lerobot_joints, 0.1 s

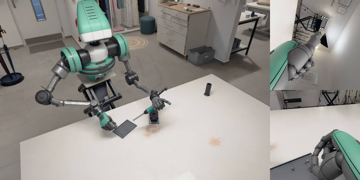R joints 29 58 -58 121 -18 -51 128, 512 -145 812, 50 50 -71, 83 -51 23, 0, tips 18 40 106, 19 52 108, 6 44 67, -10 42 60, -22 40 54. L joints 25 4 -8 83 115 -27 43, 651 84 1003, 32 -62 71, -89 5 45, 0, tips 66 -95 80, 22 -39 69, 5 -36 69, -11 -32 66, -28 -39 72. Torso joints 230. Base. Camera 1316 -553 1738, -67 47 -58, 60 80 -4
{"right_j1.pos": 28.8, "right_j2.pos": 57.8, "right_j3.pos": -57.7, "right_j4.pos": 121.0, "right_j5.pos": -17.6, "right_j6.pos": -50.6, "right_j7.pos": 128.3, "right_grip.pos": 0, "right_thumb_x.pos": 17.9, "right_thumb_y.pos": 39.7, "right_thumb_z.pos": 106.1, "right_index_x.pos": 19.4, "right_index_y.pos": 52.2, "right_index_z.pos": 107.8, "right_middle_x.pos": 6.5, "right_middle_y.pos": 43.5, "right_middle_z.pos": 67.5, "right_ring_x.pos": -9.6, "right_ring_y.pos": 41.6, "right_ring_z.pos": 60.3, "right_little_x.pos": -21.6, "right_little_y.pos": 40.2, "right_little_z.pos": 54.1, "left_j1.pos": 25.2, "left_j2.pos": 3.9, "left_j3.pos": -7.6, "left_j4.pos": 83.5, "left_j5.pos": 115.5, "left_j6.pos": -26.7, "left_j7.pos": 42.8, "left_grip.pos": 0, "left_thumb_x.pos": 65.7, "left_thumb_y.pos": -94.5, "left_thumb_z.pos": 79.7, "left_index_x.pos": 21.8, "left_index_y.pos": -38.8, "left_index_z.pos": 69.1, "left_middle_x.pos": 5.0, "left_middle_y.pos": -36.3, "left_middle_z.pos": 69.4, "left_ring_x.pos": -10.9, "left_ring_y.pos": -32.1, "left_ring_z.pos": 65.8, "left_little_x.pos": -27.6, "left_little_y.pos": -39.0, "left_little_z.pos": 71.7, "t1.pos": 229.6, "forward.pos": 0.0, "left.pos": 0.0, "turn_left.pos": 0.0}

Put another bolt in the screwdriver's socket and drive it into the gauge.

{"right_j1.pos": 29.6, "right_j2.pos": 56.0, "right_j3.pos": -57.9, "right_j4.pos": 120.4, "right_j5.pos": -17.1, "right_j6.pos": -51.5, "right_j7.pos": 127.1, "right_grip.pos": 0, "right_thumb_x.pos": 17.7, "right_thumb_y.pos": 41.1, "right_thumb_z.pos": 105.9, "right_index_x.pos": 19.6, "right_index_y.pos": 50.0, "right_index_z.pos": 106.2, "right_middle_x.pos": 6.5, "right_middle_y.pos": 43.5, "right_middle_z.pos": 67.6, "right_ring_x.pos": -9.6, "right_ring_y.pos": 41.6, "right_ring_z.pos": 60.5, "right_little_x.pos": -21.4, "right_little_y.pos": 40.2, "right_little_z.pos": 53.7, "left_j1.pos": 25.1, "left_j2.pos": 4.1, "left_j3.pos": -7.8, "left_j4.pos": 83.9, "left_j5.pos": 115.3, "left_j6.pos": -26.4, "left_j7.pos": 43.2, "left_grip.pos": 0, "left_thumb_x.pos": 64.2, "left_thumb_y.pos": -95.3, "left_thumb_z.pos": 79.8, "left_index_x.pos": 21.8, "left_index_y.pos": -40.6, "left_index_z.pos": 65.9, "left_middle_x.pos": 5.6, "left_middle_y.pos": -39.0, "left_middle_z.pos": 65.3, "left_ring_x.pos": -10.9, "left_ring_y.pos": -33.4, "left_ring_z.pos": 61.5, "left_little_x.pos": -27.7, "left_little_y.pos": -39.8, "left_little_z.pos": 70.4, "t1.pos": 229.7, "forward.pos": 0.0, "left.pos": 0.0, "turn_left.pos": 0.0}
